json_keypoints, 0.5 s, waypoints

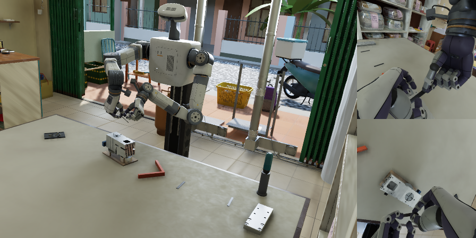R 570 20 236, -71 0 -70, 66 -34 -67, 0, tips 16 41 123, 16 54 124, 6 45 62, -10 43 56, -22 42 51. L 547 29 215, 66 -38 -64, -50 -86 0, 11, tips 17 -28 107, 18 -66 108, 6 -44 73, -10 -39 64, -21 -39 59. Base. Camera 1751 986 778, -83 -44 -34, -49 86 9
{"right": {"points": [655.7, 19.4, 319.7, 563.5, 23.3, 242.3, 576.7, 16.5, 228.9], "thumb": [15.9, 40.9, 123.3], "index": [16.4, 54.3, 124.1], "middle": [6.4, 45.1, 62.2], "ring": [-9.9, 43.2, 55.9], "little": [-21.7, 41.5, 51.0]}, "left": {"points": [467.8, 75.6, 292.2, 539.2, 15.9, 214.8, 555.0, 43.0, 214.8], "thumb": [17.4, -28.4, 106.6], "index": [17.8, -65.7, 107.6], "middle": [6.5, -43.8, 73.4], "ring": [-9.8, -39.3, 64.0], "little": [-21.3, -38.9, 58.6]}, "base": [0.0, 0.0, 0.000]}

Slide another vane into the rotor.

{"right": {"points": [655.6, 19.5, 319.9, 563.4, 23.3, 242.5, 576.6, 16.6, 229.1], "thumb": [16.9, 47.3, 120.8], "index": [17.4, 47.1, 121.4], "middle": [6.3, 45.2, 62.2], "ring": [-10.2, 43.1, 55.6], "little": [-21.4, 41.5, 51.0]}, "left": {"points": [432.7, 94.6, 324.4, 503.9, 34.6, 247.0, 520.0, 62.3, 247.1], "thumb": [17.3, -28.1, 107.0], "index": [17.7, -65.7, 107.5], "middle": [6.5, -43.8, 74.3], "ring": [-9.8, -40.2, 65.4], "little": [-21.3, -38.9, 59.9]}, "base": [0.0, -0.1, 0.000]}
